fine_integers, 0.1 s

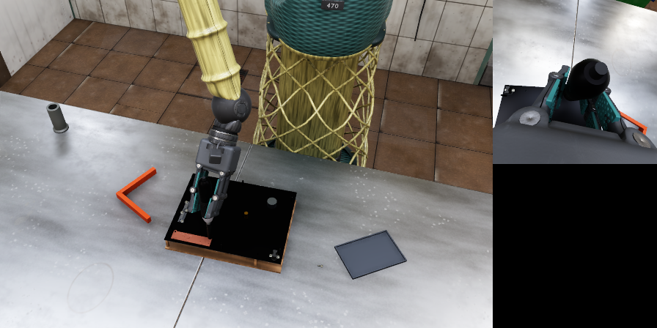R 776 -256 936, 63 -18 -76, -31 -95 -2, 29. Base. Camera 1410 -82 1762, -68 -9 -73, -13 99 0
77610,-25601,93637,28298,-4579,10539,2903,0,0,0

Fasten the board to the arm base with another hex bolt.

77727,-25622,93605,28324,-4568,10390,0,-1,1,2
